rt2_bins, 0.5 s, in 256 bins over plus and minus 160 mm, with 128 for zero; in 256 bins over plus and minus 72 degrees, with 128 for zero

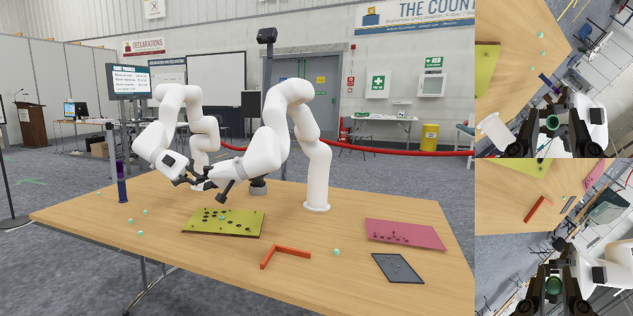R 550 -29 237, -2 91 -40, -64 30 71, 19. L 576 41 239, 3 -92 -40, 64 -29 71, 34. Camera 1371 569 547, -87 -44 -23, -45 89 -1

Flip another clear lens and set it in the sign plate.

0 128 128 128 128 128 128 227 123 113 126 128 128 128 158
